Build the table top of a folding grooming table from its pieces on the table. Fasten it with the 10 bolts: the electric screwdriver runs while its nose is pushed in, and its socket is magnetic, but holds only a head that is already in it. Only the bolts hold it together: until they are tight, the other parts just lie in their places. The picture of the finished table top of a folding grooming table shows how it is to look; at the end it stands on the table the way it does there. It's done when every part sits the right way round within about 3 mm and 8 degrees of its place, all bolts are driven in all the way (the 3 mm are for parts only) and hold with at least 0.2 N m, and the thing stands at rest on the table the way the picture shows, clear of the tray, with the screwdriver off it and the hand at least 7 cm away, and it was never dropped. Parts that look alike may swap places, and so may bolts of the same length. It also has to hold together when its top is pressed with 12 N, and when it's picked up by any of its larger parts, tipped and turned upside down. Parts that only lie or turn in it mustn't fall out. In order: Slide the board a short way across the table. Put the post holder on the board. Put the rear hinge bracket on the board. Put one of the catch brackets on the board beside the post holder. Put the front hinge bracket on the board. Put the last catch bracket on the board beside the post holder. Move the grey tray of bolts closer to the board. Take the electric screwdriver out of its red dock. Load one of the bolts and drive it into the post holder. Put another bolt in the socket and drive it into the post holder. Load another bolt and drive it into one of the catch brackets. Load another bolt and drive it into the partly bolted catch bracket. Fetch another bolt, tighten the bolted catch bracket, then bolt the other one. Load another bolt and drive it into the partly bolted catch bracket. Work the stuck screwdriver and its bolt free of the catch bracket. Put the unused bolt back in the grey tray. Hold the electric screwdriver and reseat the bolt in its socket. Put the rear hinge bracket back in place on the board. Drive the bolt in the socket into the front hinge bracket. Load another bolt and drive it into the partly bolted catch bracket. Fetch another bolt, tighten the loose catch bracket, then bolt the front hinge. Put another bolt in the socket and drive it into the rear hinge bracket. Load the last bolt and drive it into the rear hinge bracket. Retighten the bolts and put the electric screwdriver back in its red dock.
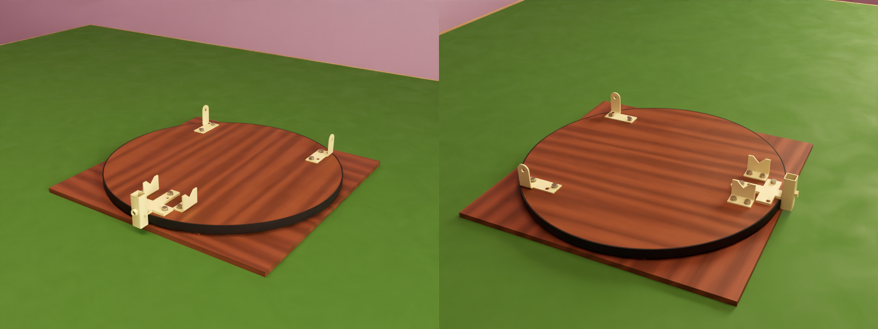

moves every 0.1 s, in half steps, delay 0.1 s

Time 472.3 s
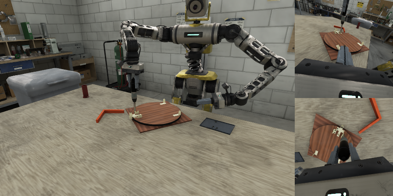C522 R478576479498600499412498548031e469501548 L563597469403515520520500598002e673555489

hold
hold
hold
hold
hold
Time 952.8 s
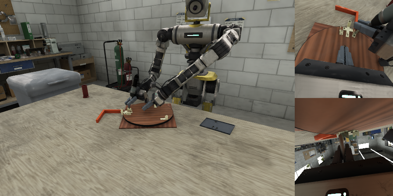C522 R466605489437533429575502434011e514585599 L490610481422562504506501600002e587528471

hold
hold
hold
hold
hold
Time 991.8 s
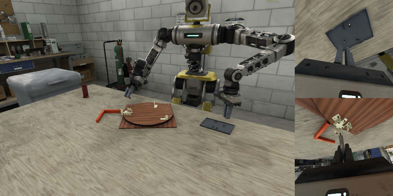C522 R468592485460574446580500441010e492577582 L595607444499600499483500598008e659525464

R563488491499472498500e504500505 L501426502
R565488490500472500500 L500424500
R566488489500474500500 L497428502503502500500
R563488488499474498500e486490498 L489438505507506502500
R563488488497472500500e479486498 L479452508512512506506
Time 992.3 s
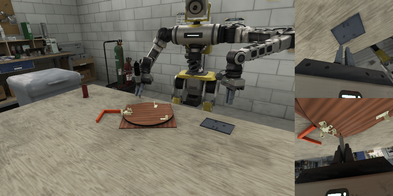C522 R485589482474574438592500462010e492577582 L595587444499600500483500599008e663518465

R562490490497472500500 L468468511518518511500
R566490489497474500500e485488493 L462480515522522513505
R565488487494474499500e476480490 L457486519525524517500
R563488488494474499500e476482490 L453488520526524518505
R563490488494472499500 L453490520525524521500
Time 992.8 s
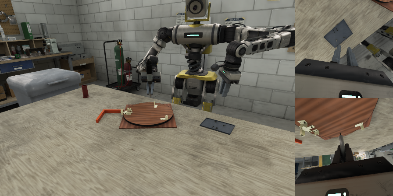C522 R502586479491572431599499486010e487573581 L586579448490598517501483598019e659517463

R563490488494472502500e489488485 L454488519524524522505
R565490490494474502500e481482484 L455488520524524522500
R561490492493476500500e481482484 L454486519523524525505
R555490494493478500500e487486485 L456486517523522525500
R544490495493482500500e488486487 L456486517522522526506
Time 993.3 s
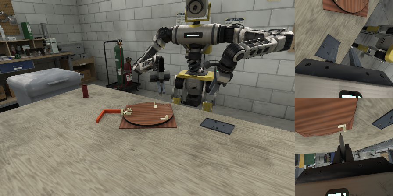C522 R519584476507568427599500510010e483570577 L574575453478588542528464589034e651520460

R528492497496488501500 L455486520520520527500
R514496499e490490493 L455486520521520529505
L454484519521520529500
R500498500500498500500 L455484516520518530504
L455484516519516533500
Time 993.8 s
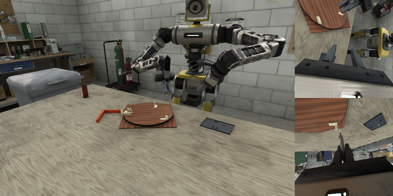C522 R526583475513566426598502519010e481567574 L562571458468570564554458573045e641526459

L457484516519514533503
L456482515519514533500e458520501
L455482516519514533500
L455482516518512534500
L457482516518510534500
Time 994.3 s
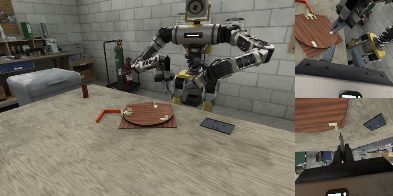C522 R526583475514566426598502520010e480567574 L550567462461546580575467557052e630533459

L457480516519508536500
L456480515517506537504
L456480515517506537500
L458482513516504535497
L461486511515502531500
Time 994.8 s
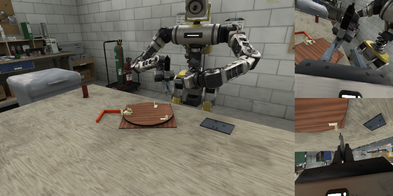C522 R526583475514566426598502520010e480567574 L538561466456518588587486546056e618540462

L469488508512502526500
L479492508509502519500
L488494507505500511500
hold
hold
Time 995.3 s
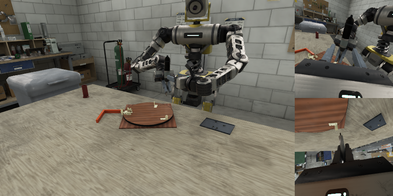C522 R526583475514566426598502520010e480567574 L531559468456500590590500544054e608544466

hold
hold
hold
hold
hold
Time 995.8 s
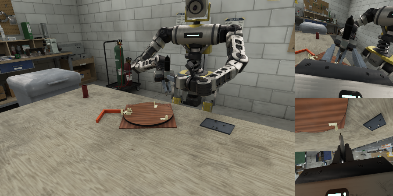C522 R526583475514566426598502520010e481567574 L531558468456500590590500544054e608544466

hold
hold
hold
hold
hold
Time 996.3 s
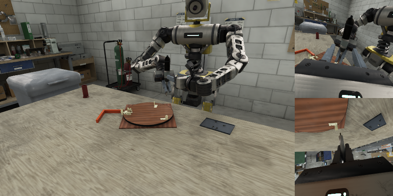C522 R526583475514566426598502520010e480567574 L531558468456500590590500544054e608544466

hold
hold
hold
hold
hold
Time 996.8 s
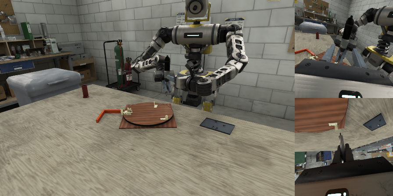C522 R526583475514566426598502520010e480567574 L531558468456500590590500544054e608544466

hold
hold
hold
hold
hold
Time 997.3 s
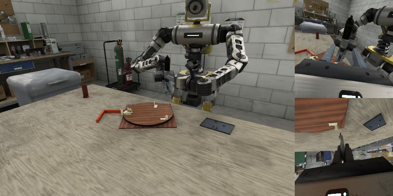C522 R526583475514566426598502520010e481567574 L531558468456500590590500544054e608544466

hold
hold
hold
hold
hold
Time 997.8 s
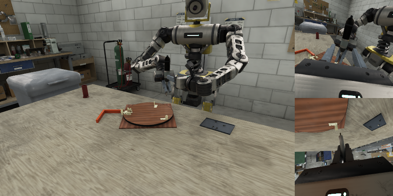C522 R526583475514566426598502520010e481567574 L531558468456500590590500544054e608544466

hold
hold
hold
hold
hold
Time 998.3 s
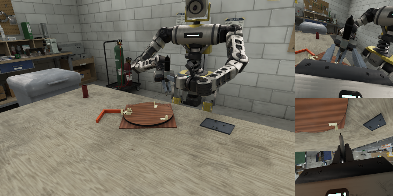C522 R526583475514566426598502520010e481567574 L531558468456500590590500544054e608544466

hold
hold
hold
hold
hold
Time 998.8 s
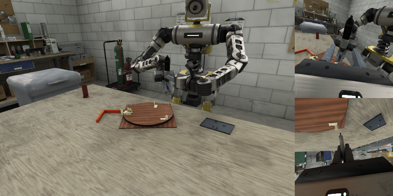C522 R526583475514566426598502520010e481567574 L531558468456500590590500544054e608544466

hold
hold
hold
hold
hold
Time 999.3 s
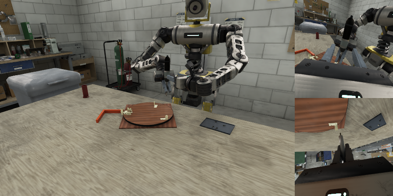C522 R526583475514566426598502520010e481567574 L531558468456500590590500544054e608544466

hold
hold
hold
hold
hold
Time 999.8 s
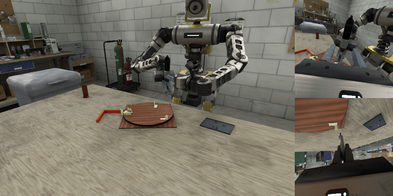C522 R526583475514566426598502520010e481567574 L531558468456500590590500544054e608544466

hold
L497500502
L496500508498500501503
L493502518
L490502527498500501494
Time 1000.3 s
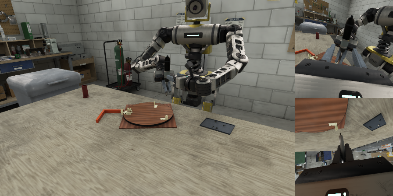C522 R526583475514566426598502520010e481567574 L530558469456500590590501544057e608544466

L488502534498500501500
L485500538500500503500
L486500535500500503500
L486500532498500501500
L488500528498500501500
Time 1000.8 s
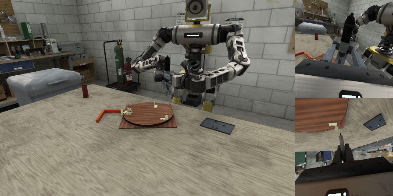C522 R526583475514566426598502520010e481567574 L527559478456500590590503544051e611548467

L490500524
L491500521
L491500521
L491500519
L494500512
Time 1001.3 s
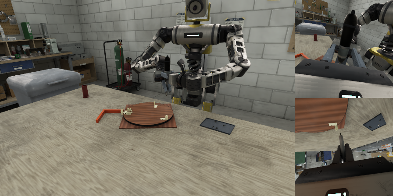C522 R526583475514566426598502520010e480567574 L524559484456500590590503544051e612549467

L495500506
hold
L501500502
L501500502500500500494
hold
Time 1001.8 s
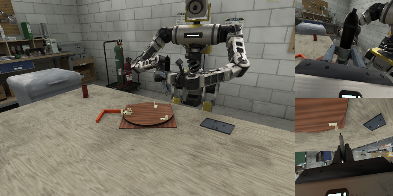C522 R526583475514566426598502520010e481567574 L523559486456500590590503544051e612550468

hold
hold
L500500500500500500482
hold
hold
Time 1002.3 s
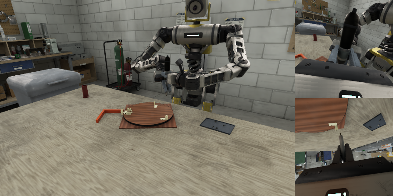C522 R526583475514566426598502520010e481567574 L523559486456500590590503544031e612550468

L500500500500500500490
L500498500500500500490
L501498502500500500490
hold
L500500500
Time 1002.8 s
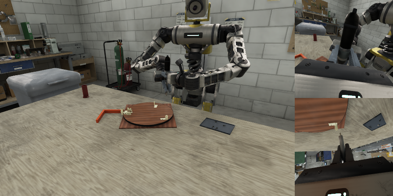C522 R526583475514566426598502520010e481567574 L523559486456501590590503544031e612550468

hold
hold
hold
hold
hold
